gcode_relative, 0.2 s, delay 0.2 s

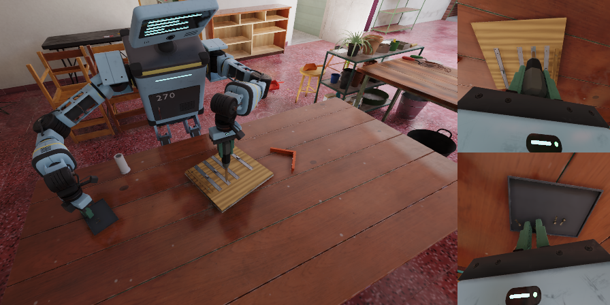R 489 -493 17, 0 0 -100, 73 68 0, 10. L 576 80 200, 0 -1 -100, 1 -100 1, 34. Base. Camera 1179 -157 766, -70 29 -66, 40 91 -3

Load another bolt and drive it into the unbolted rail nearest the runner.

T1 G91 G1 X0.0 Y0.0 Z0.0 A0.0 B0.0 C0.0 S7.2
T2 G91 G1 X-0.9 Y-0.5 Z-0.7 A0.0 B0.0 C0.0 S0.0
